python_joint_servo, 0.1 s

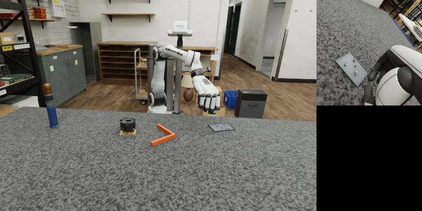R joints -29 3 91 -13 58 -24, 572 318 67, 3 -3 -100, 81 59 1, 1, tips 25 50 155, 25 84 157, 9 61 105, -14 57 93, -30 56 84. Torso joints 130. Base. Camera 1559 175 487, -93 -10 -36, -11 99 1
arm.servo_j([-0.514, 0.046, 1.581, -0.224, 1.004, -0.411])
arm.gripper.move(0.001)
arm.move_thumb(0.025, 0.050, 0.155)
arm.move_index(0.025, 0.084, 0.157)
arm.move_middle(0.009, 0.061, 0.105)
arm.move_ring(-0.014, 0.057, 0.093)
arm.move_little(-0.030, 0.056, 0.084)
torso.move(0.130)
base.move(0.000, 0.000, 0.000)

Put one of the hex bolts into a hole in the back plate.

arm.servo_j([-0.478, 0.035, 1.619, -0.156, 0.985, -0.447])
arm.move_index(0.026, 0.084, 0.157)
